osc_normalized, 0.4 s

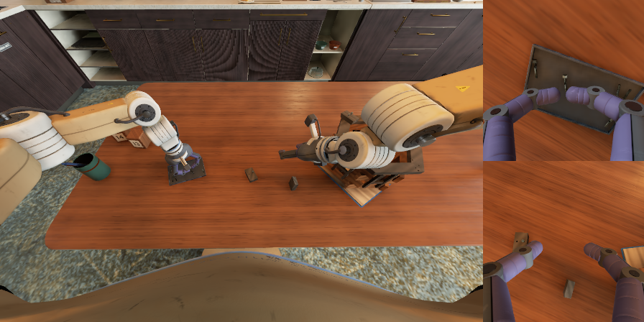R 419 -159 181, 61 24 -75, 38 -92 1, 48, tips 0 -33 146, 0 32 146. L 438 204 29, 8 -10 -99, -62 77 -12, 5, tips 0 11 130, 0 -11 131. Base. Head 0 55. Camera 95 0 583, 57 0 -82, 0 -100 0

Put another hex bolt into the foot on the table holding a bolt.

[0.001, -0.004, -0.001, 0.000, 0.000, 0.000, 0.23, 0.000, 0.000, 0.000, 0.000, 0.000, 0.000, -0.004, -0.010, -0.114, 0.136, 0.106, 0.008, 0.91, 0.000, 0.000, 0.000, 0.000, 0.000, 0.000, 0.000, 0.000, 0.000, 0.000, 0.000]
